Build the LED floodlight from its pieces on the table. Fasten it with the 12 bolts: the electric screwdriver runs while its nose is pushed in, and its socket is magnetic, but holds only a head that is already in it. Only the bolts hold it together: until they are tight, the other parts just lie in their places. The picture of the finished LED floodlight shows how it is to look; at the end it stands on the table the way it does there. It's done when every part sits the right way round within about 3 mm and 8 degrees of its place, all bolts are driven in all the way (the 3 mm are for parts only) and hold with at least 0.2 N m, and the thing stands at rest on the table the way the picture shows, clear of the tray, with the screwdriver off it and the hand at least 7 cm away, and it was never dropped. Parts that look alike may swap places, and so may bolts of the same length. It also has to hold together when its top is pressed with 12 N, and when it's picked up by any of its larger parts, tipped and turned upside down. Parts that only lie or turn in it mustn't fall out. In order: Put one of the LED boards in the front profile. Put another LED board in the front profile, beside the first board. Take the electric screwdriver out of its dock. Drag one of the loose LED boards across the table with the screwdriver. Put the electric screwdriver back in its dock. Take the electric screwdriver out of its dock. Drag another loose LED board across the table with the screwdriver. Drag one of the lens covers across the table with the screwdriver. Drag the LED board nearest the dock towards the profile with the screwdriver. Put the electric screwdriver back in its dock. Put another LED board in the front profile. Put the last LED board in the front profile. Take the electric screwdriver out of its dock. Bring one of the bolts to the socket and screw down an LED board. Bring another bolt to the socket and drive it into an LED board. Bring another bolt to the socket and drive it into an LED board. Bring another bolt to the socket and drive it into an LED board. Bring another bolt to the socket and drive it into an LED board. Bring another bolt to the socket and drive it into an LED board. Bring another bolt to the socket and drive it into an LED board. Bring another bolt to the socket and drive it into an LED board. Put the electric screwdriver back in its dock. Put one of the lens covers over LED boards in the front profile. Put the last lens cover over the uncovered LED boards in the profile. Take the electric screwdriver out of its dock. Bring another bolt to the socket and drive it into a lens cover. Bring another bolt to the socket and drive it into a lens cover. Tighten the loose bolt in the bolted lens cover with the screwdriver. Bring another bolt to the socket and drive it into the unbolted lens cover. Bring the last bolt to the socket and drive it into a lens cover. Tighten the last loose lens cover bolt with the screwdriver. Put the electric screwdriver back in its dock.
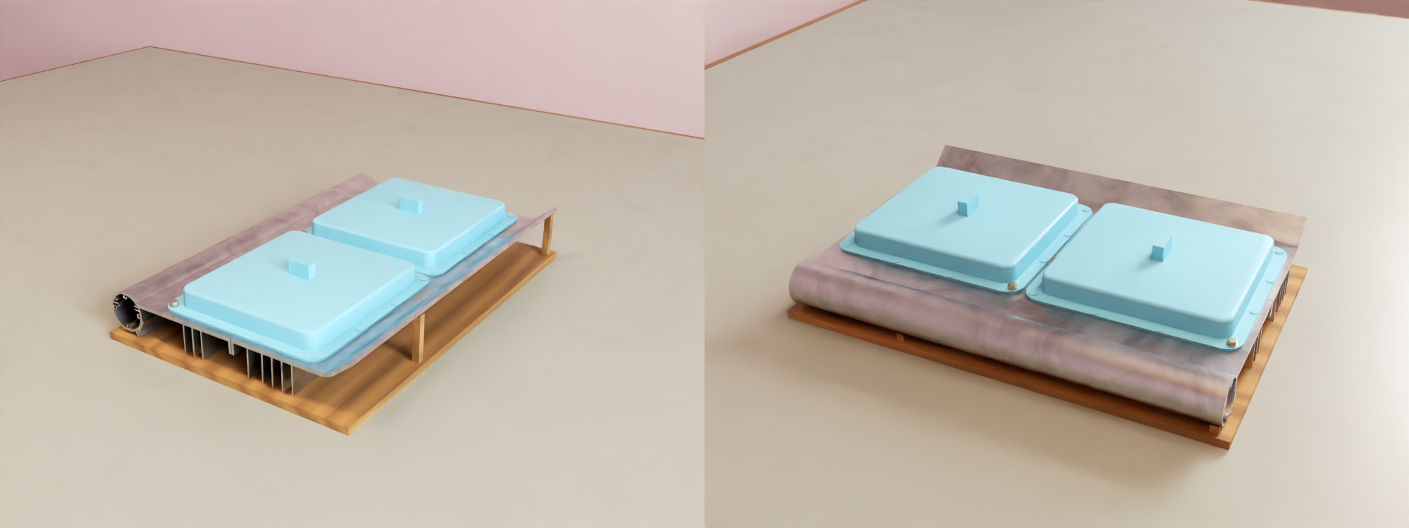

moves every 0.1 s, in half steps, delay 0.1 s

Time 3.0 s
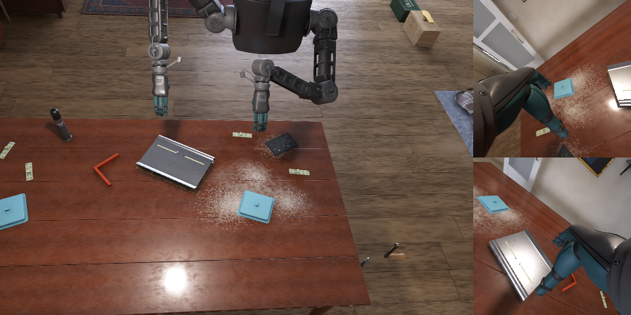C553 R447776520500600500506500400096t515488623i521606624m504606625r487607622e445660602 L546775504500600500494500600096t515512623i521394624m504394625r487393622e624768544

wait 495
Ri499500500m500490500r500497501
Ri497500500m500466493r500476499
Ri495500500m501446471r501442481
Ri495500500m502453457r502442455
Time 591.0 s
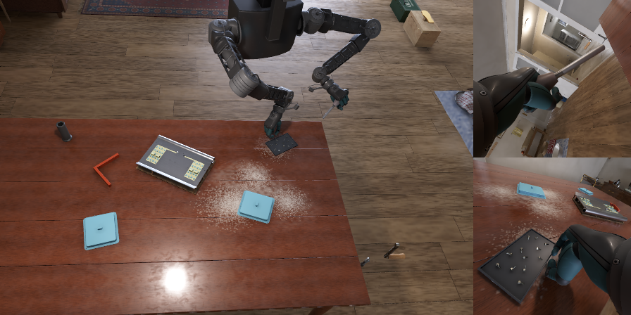C553 R581850545518596480428500431003t518534606i519560608m506544574r490540566e531751534 L674825581563574476470552580000t536439604i520466572m505466571r491470566e699757662

hold
Lr499487487
hold
hold
hold
Lr498487487
Li501490485
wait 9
Li502490485
hold
hold
hold
Lr499487488
hold
hold
hold
Lm501489484
hold
hold
hold
hold
hold
hold
hold
Li502490486
hold
hold
hold
Lm500489485r500487487
hold
R503500496 Lr499487487
R512506489499500498500e515492506
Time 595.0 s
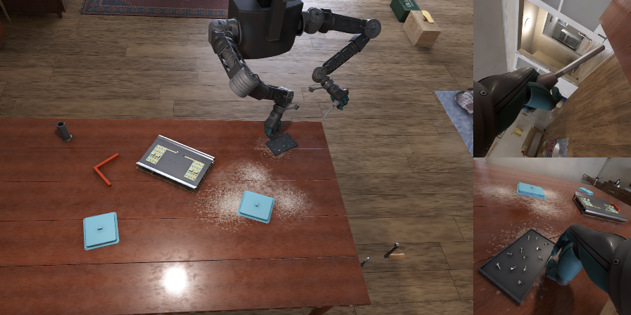C553 R581850545518596480427500431003t518534606i519560608m506544574r490540566e531751534 L674825581563574476470552580000t536439604i520465572m505466571r492470566e699757662

R521514480e529482512 Li502490485
R521516480e529484512 Le501500502
R513518486
R504518495
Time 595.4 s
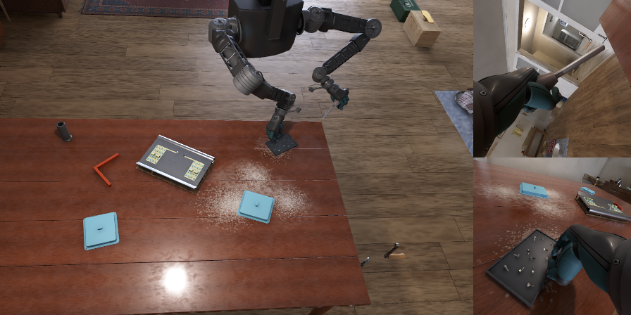C553 R585853541519596480427500431003t518534606i519560608m506544574r490540566e536750536 L674826581563574476470552580000t536439604i520466572m505466571r491470566e699757661

R499514498
hold
hold
Ri499500500
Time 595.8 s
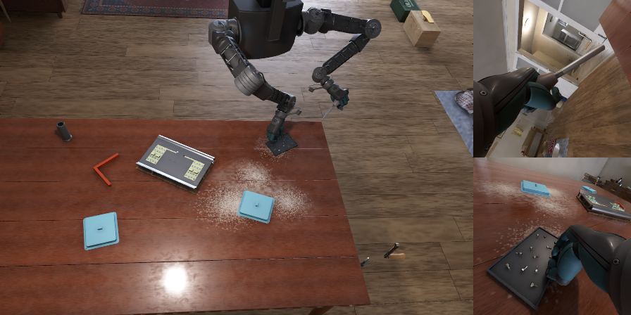C553 R585855541519596480427500431002t518534606i518560608m506544574r490540566e536751536 L674825581563574476470552580000t536439604i520466572m505466571r491470566e699757661

hold
Ri499501500
Rt500499501
Rt499503501i500496501
Rt500504501
R500504500t500504500i501495500 Lm500488485
Ri501495500 Lr498487487
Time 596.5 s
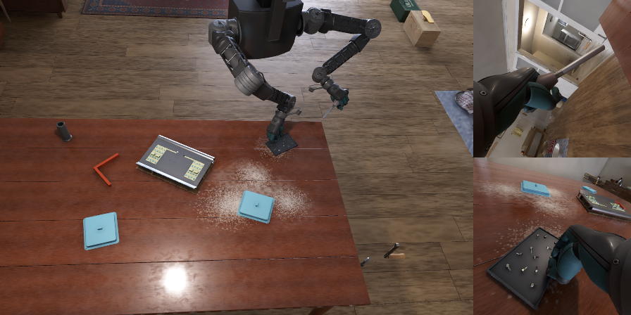C553 R585855541519596480427500431000t518537606i518557608m506544574r490540566e536751536 L674825581563574476470552580000t536439604i520466572m505466571r491470566e699757661

R501504502i501495500
Rt500497500i500500499
Rt500501499i500497499m500500498r500500498
Rt500502499i500497499m500500497r500500497
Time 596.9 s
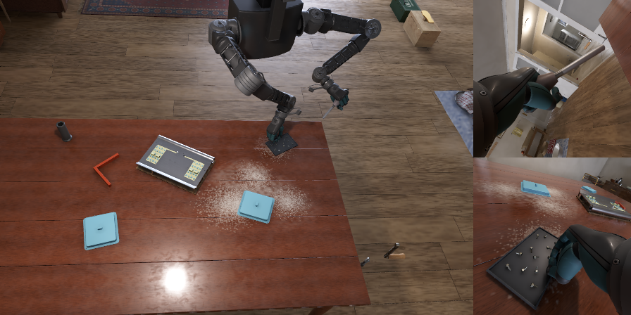C553 R585855541519596480427500431000t518538605i519552607m506544574r490540566e536751536 L674825581563574476470552580000t536439604i520466572m505466571r491470565e699757661

Rm500500497r500500497
R501496502m500500497r500500497
R501492502m500500497r500500497e503488501
R502484499t500503499m500500497r500500497
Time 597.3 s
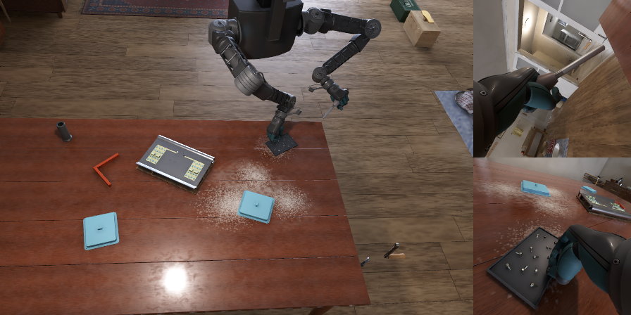C553 R585854541519596480427500431000t518538606i519551607m507544569r490540561e537750536 L674825581563574476470552580000t536439604i520466572m505466571r491470565e699757661

R502480499m500500497r500501498
R499480498e502478499 Lr499487488
R499482498r500501499
hold
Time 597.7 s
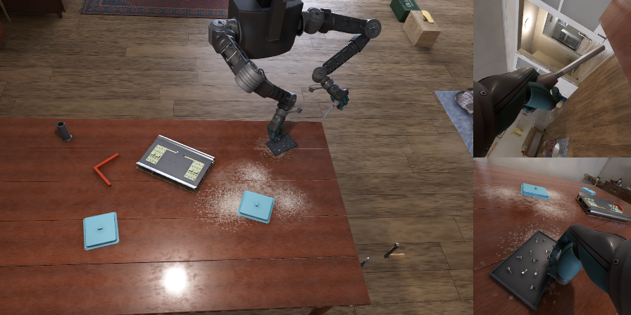C553 R585850541519596480428500431000t518539606i519551608m507544567r490541559e537746536 L674826581563574476470552580000t536439604i520466572m505466571r491470566e699757662

R502496499 Lm501488485
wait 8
Lm500488486
hold
hold
hold
hold
hold
hold
Lr500487487
hold
Lm501489485r499487487
hold
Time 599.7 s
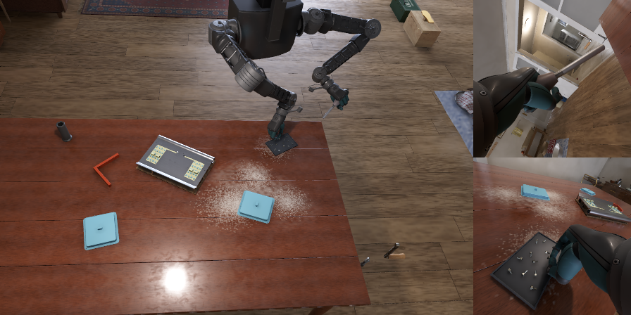C553 R585850541519596480427500431000t518539606i519551608m507544566r490542559e537745536 L674825581563574476470552580000t536439604i520466572m506466571r491470566e699757662

hold
hold
Lm500489485
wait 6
Ri501497498
hold
hold
hold
hold
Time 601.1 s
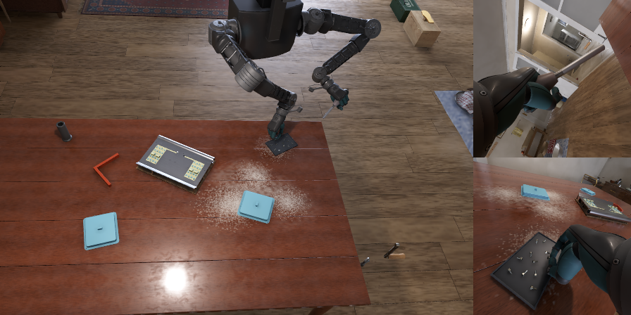C553 R585850541519596480427500431000t518539606i520551608m507544566r490542559e537745536 L674825581563574476470552580000t536439604i520466572m506466571r491470566e699757662

Lr498487487
R500496500 L502498499i501490485
R501478502 L510496490501506502500
R506458506498502496500 L523496476501512502500
R525444513496516480500e483486493 L536498458501520502500
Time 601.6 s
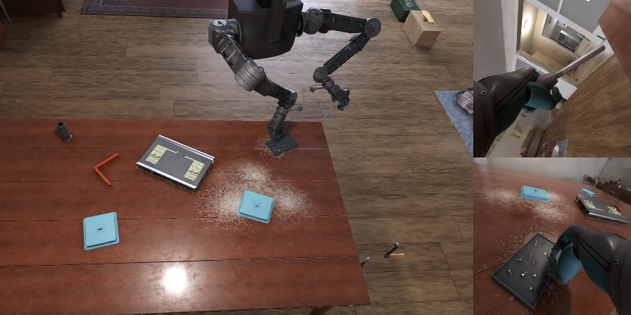C553 R585847541519596480427500431000t518539606i520551608m507544566r490542559e536744536 L675825579562574474472552581000t536439604i519466572m505466571r491470566e699757663

R544442522494532460500 L543500445501526502500m500489484e495480537
R555460525494546447500e491522496 L541496450499526503500
R561484524495554441500t501503499 L536496465499520503500e496482522
R555502527497556440500e506552503 L521498484
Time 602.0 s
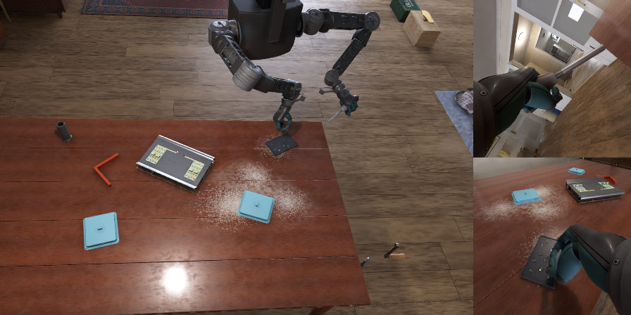C553 R597837546544583465414527456000t518539606i520551608m507544566r490542559e534746535 L684826568556575464486551585000t536439604i519466572m505466571r491470565e698753671

R551502522497558440500 L506494494500504500500i502490485
R544510517500560441500
R541506517503560442500 Lr499487488
R538502516506562444500
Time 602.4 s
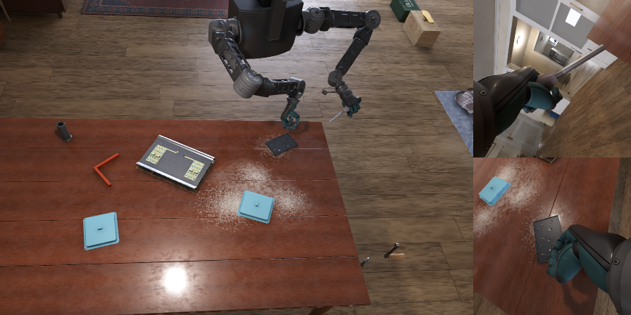C553 R606837549555563445420559489000t518539606i520551608m507544566r490542559e535754536 L685825567555575463488551585000t536439604i519466572m505466571r491470565e698751670

R534498513507562446500
R532492512508564448500 L502498499499500503500m501488485
R529488512510564447500 L500498500
R525486509513564448500
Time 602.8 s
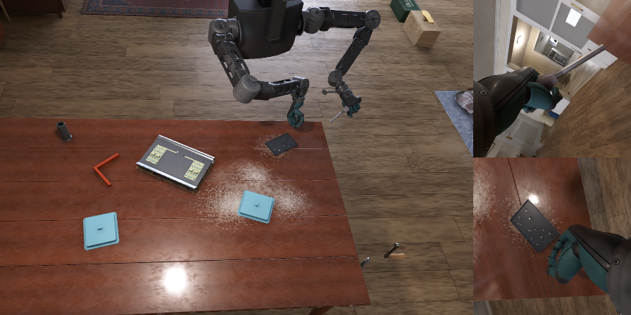C553 R614835551542545422459587528000t518539606i520551608m507544566r490542559e535767539 L685825567555575463487551585000t536439604i519466572m506466571r491470566e698751671

R520488507515564451500
R519488506515566453500 Li502490485r500487488
R519490506515566453500
R518492504515568453500
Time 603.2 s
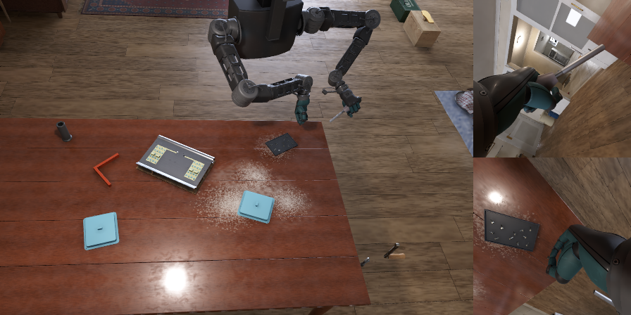C553 R617832552520543412503589545000t518539606i520551608m507544566r490542559e534773540 L685825567555575463487551585000t536439604i519466572m506466571r491470566e698751671

R515492503518568454500
R517492502519566456500
R516494500520566457500e495534512
R518494499520568457500 Lr498487488
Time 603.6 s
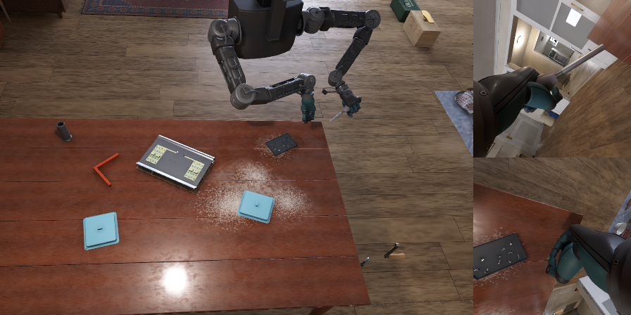C553 R619831553492554416554573541000t518539606i520551608m507544566r490542559e532782544 L685825567555575463487551585000t536439604i520466572m506466571r492470566e698751671

R517494498520568457500e497526511
R519496497522568456500
R519496494523568458500
R519496492524568460500
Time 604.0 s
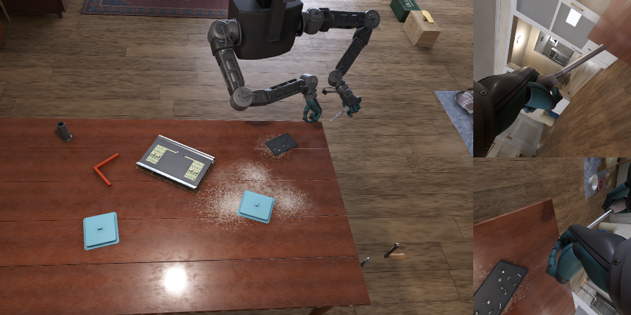C553 R623831553471574439591542508000t518539606i520551608m507544566r490542559e531790548 L685825567555575463487551585000t536439604i519466572m506466571r491470566e698752672

R517496489521568459500
R516496484521568459500
R515496481522568461500e492530523
R514498476522568461500
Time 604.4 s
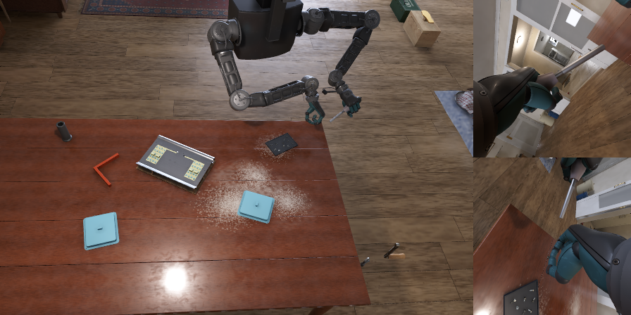C553 R626830551473591469592516465000t518539606i520551608m507544566r490542559e530798554 L685825567555575463487551585000t536439604i519466572m506466571r491470566e698752672

R513498473522568461500
R510500472522568461500 Lm500488486
R507498471518564463500
R506498474516552471500
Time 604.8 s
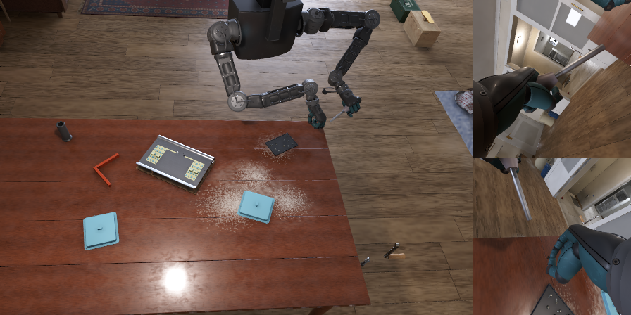C553 R629830546491599494566502425000t518539606i520551608m507544566r490542559e529805560 L685825567555575463487551585000t536439604i519466572m505466571r491470566e698752672

R505500479512538480500 Lr499487487
R503500489505520488500
R501500497
R500500500498500501500
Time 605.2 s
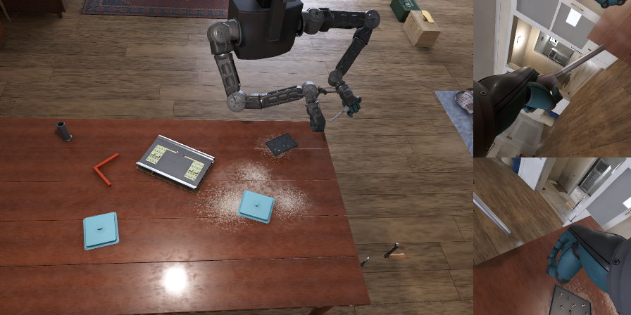C553 R630830543501600501552500415000t518539606i520551608m507544566r490542559e529807563 L685825567555575463487551585000t536439604i519466572m505466571r491470566e698752672

hold
Lm500489485
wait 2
B500500496
B500500489
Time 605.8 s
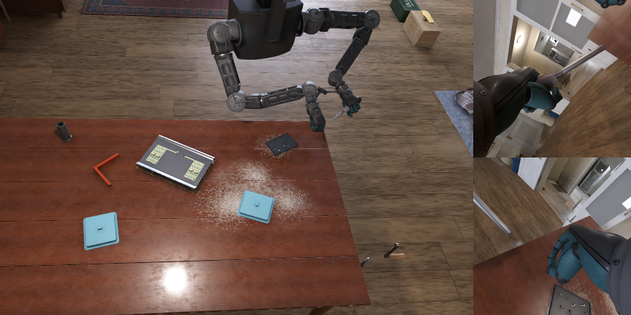C553 R630830543500600500552500415000t518539606i520551608m507544566r490542559e528807563 L685825567555575463488551585000t536439604i519466572m505466571r491470566e698752671

B499500480
R499500498 B499500470
B499501461
B498501453
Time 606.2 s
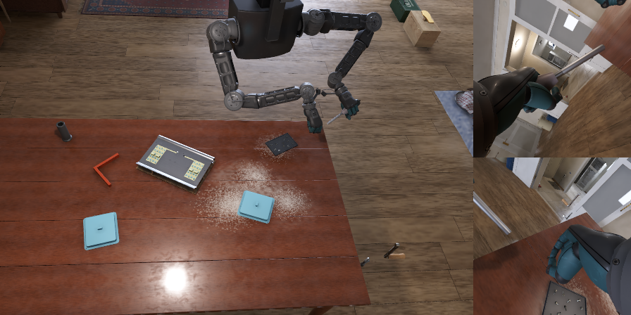C553 R624830540500600500547500412000t518539606i520551608m507544566r490542559e524807565 L681825561553575460492551586000t536439604i519466572m505466571r491470566e699752664

B497500445
B497500438
B498501433
B498500428
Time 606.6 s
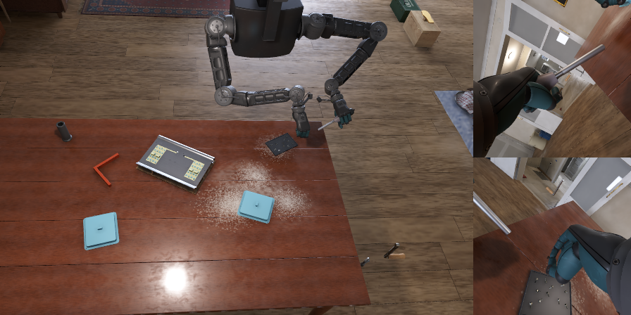C553 R604830530500600500530500405000t518539606i520551608m507544566r490542559e509807575 L663825540544575451508551586000t536439604i519466572m505466571r491470565e701752635

B497500424
B496500421
B496499419
Lm501489485 B497499418
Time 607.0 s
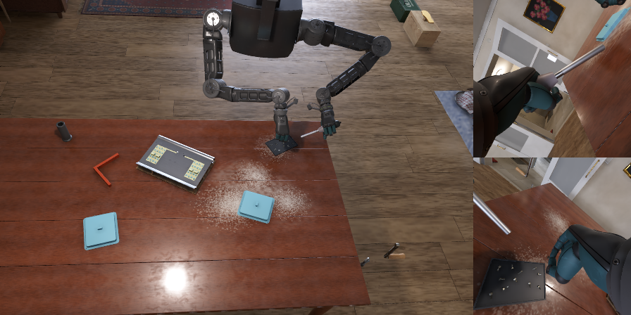C553 R578830523500600500508500400000t518539606i520551608m507544566r490542559e495807589 L638825520532575442528551581000t536439604i519466572m505466571r491470565e695752603

B497500418
Lr499487488 B497500420
B497499423
B498498426
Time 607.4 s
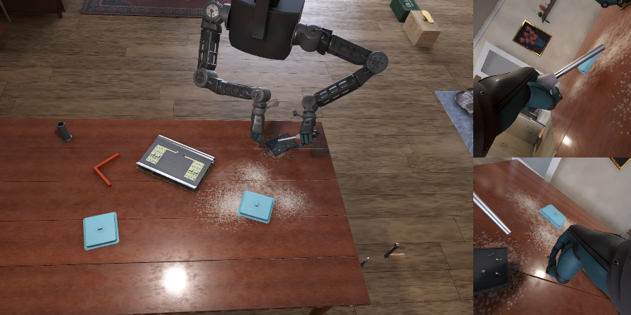C553 R548830523500600500483500401000t518539606i520551608m507544566r490542559e484807607 L606825505517575436546551572000t536439604i519466572m506466571r491470566e682752572

B498498431
B498499437
B498499443
B498499450
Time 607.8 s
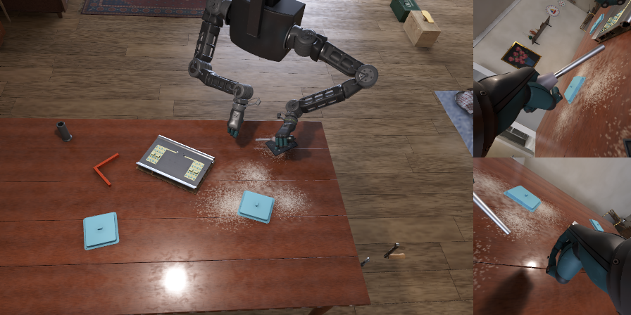C553 R524830529500600500464500407000t518539606i520551608m507544566r490542559e478807623 L576825500504575434560551561000t536439604i520466572m506466571r491470566e665752550

B498499458
B499499467
B500499477
B500500486
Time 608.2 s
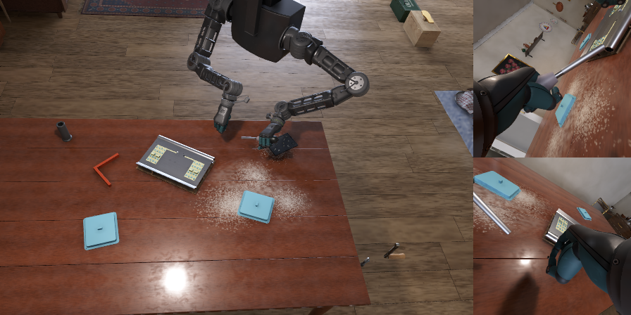C553 R510830534500600500453500412000t518539606i520551608m507544566r490542559e476807632 L559825499496575434567551554000t536439604i520466572m506466571r491470566e655752540

hold
Lm500489485
hold
hold
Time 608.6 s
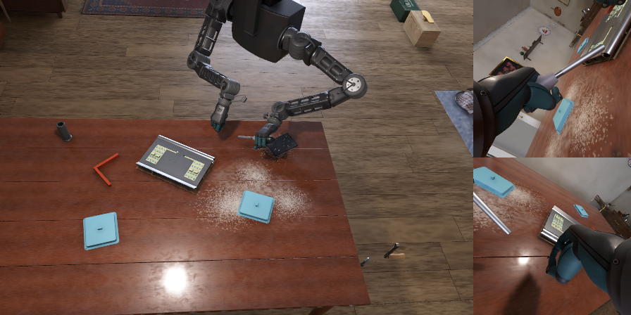C553 R509830535500600500452500412000t518539606i520551608m507544566r490542559e476807633 L557825499495575434568551553000t536439604i519466572m506466571r491470566e654752539

hold
hold
hold
hold
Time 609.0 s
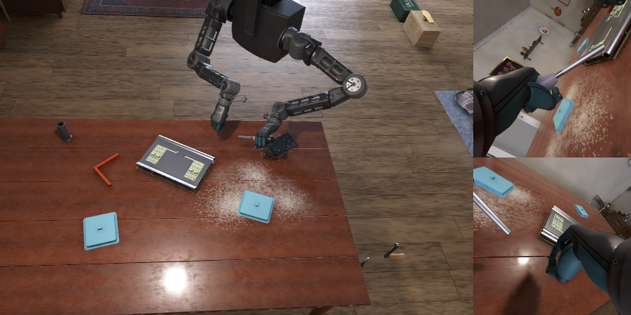C553 R509830535500600500452500412000t518539606i520551608m507544566r490542559e476807633 L557825499495575434568551553000t536439604i519466572m505466571r491470566e654752539

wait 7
R503500496497500499500 Lm500489484
R508500493495498496500
R515522490490496490500
R518554488483496482500
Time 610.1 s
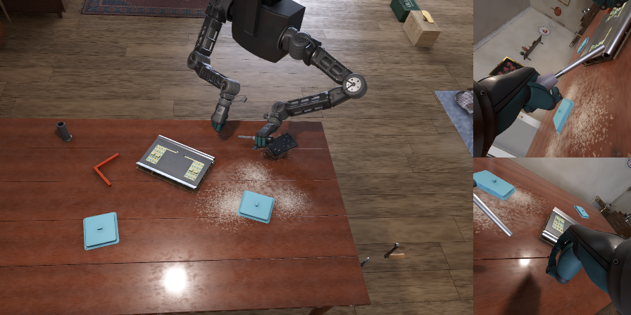C553 R510832533504600496453498412000t518539606i520551608m507544566r490542559e476808634 L557825499495575434568551553000t536439604i519466572m505466571r491470565e654752539

R509580495483498477500
R494586506489502472500
R487576509494502476500
R489560508496502484500e494514531
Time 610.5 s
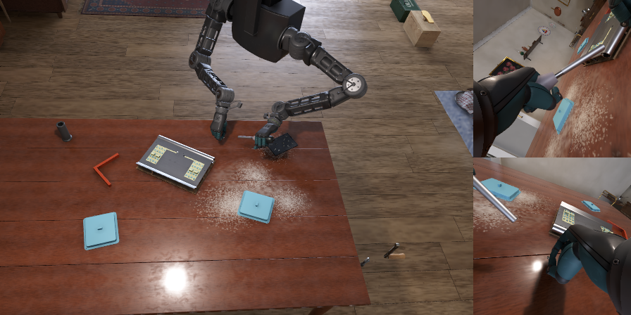C553 R511849533521597488453499412000t518539606i520551608m507544566r490542559e477815645 L557825499495575434568551553000t536439604i519466572m505466571r491470565e654752539

R497540504
R500526500t501502499i500498499
R500516500t500501499i500499499 Lm500488485
Rt500499500i500501500
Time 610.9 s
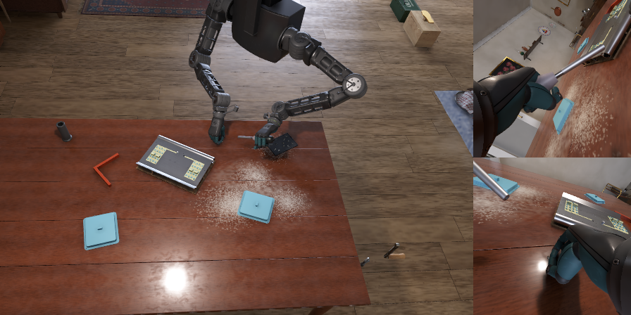C553 R511855534524596487452500412000t518539606i520551608m507544566r490542559e476816647 L557825499495575434568551553000t536439604i519466572m505466571r491470565e654752539

Rt500497500i500503500
Rt500495500i500505500
Ri499507500m500500503r500499503
Rm500500505r500499505
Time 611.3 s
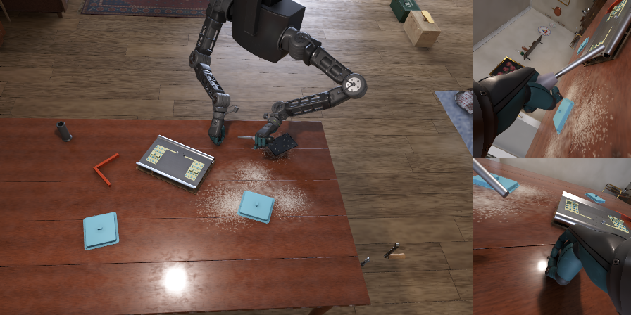C553 R511855534524596487452500412000t518535606i520555607m507544567r490542559e476816647 L557825499495575434568551553000t536439604i519466572m505466571r491470565e654752539

Rt499499501m500500506r500499505
Rr500500504
Rm500500503r500500502 L495510503
L486526508m501488485
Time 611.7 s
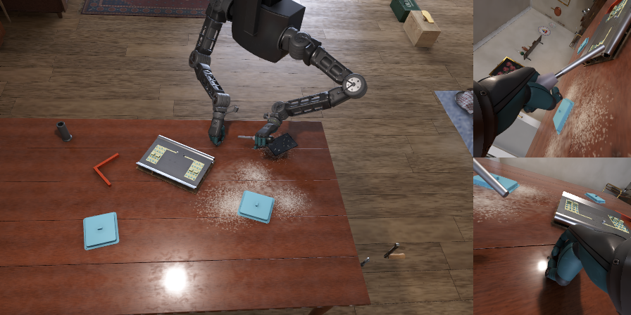C553 R511855534524596487452500412003t518534607i519560608m507543573r490541565e476816647 L557825499495575434568551553000t536439604i519466572m505466571r491470565e654752539

R498500501502500504500 L470546516r498487488
R493500504505500509500r500500501 L456562524
R491498505509500516500 L453564526499500498500
R489498506513500525500 L458556523
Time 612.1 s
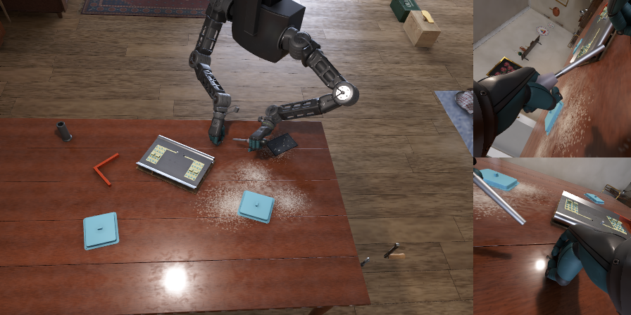C553 R510856535520597489452500412003t517534607i519560608m507543574r490541566e476816646 L550836503495575434568551553000t536439604i519466572m506466571r491470565e644758532

R491498505514500526500 L468540517
R496498505513500525500t500502500i500498501 L477526512r499487488
R497500504510500518500t500505500i500496501 L482518510e469512489
R500500500505500509500i500495500 L486516508
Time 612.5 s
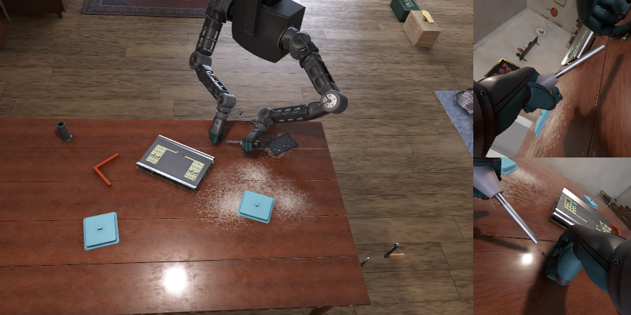C553 R508855536502600499452500412002t517535607i519559608m507543574r490541566e478813641 L543845506495574433568551552000t536439604i519466572m506466571r491470565e632765527

Ri500494500 L490512503
R500502500i501495499 L496510505
R500504500t500502499
R500506500t500504500 L498502501m500488485
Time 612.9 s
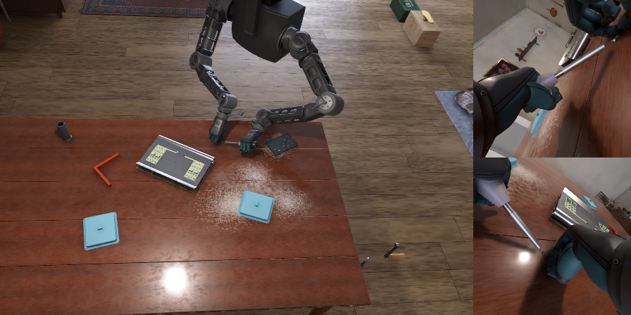C553 R507855536500600500452500412000t517538607i519552608m507543574r490541566e478813640 L541847507495574433568551552000t536439604i519466572m506466571r491470565e628767525

Rt500504500i500499500
Rt500500499i500499500
R501504502t500502498i500496499m500500498r500500498
Rm500500497r500500497
Rm500500497r500500497
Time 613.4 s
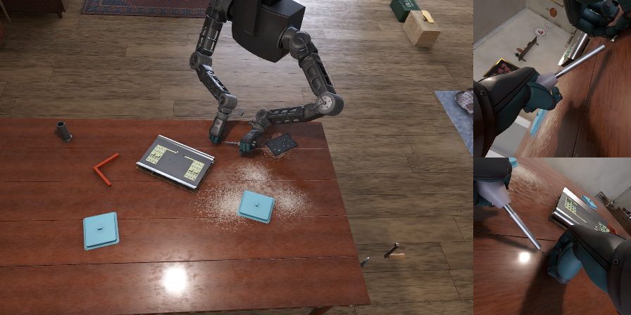C553 R507856536500600500452500412000t517540606i519551607m507543574r490541566e478813640 L541848507495574433568551552000t536439604i519466572m505466571r491470565e628767525

Rt501503499m500500497r500500497 L501498502
Rm500500497r500500497 Lm500488486
Rm500500497r500500497
Ri501497498m500500497r500501498
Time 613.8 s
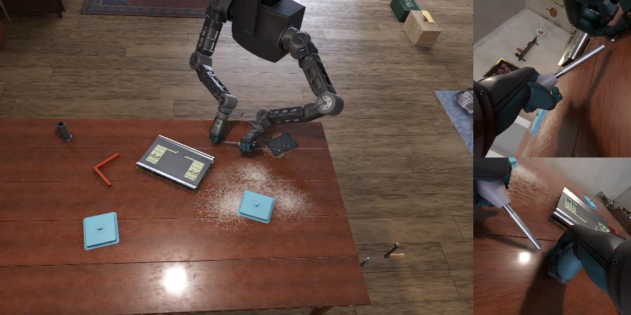C553 R507856536500600500452499412000t517540606i519551608m507544569r490541561e478813640 L541847507495574433568551552000t536439604i519466572m505466571r491470566e628767525

Rr500501498
hold
hold
Lr499487488
hold
hold
hold
Lm500489485
hold
hold
Li503490485
hold
hold
Li502490485
hold
Lm501489485
hold
hold
hold
hold
hold
hold
Li501490485m500489485
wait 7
Li502490485
hold
L500502500
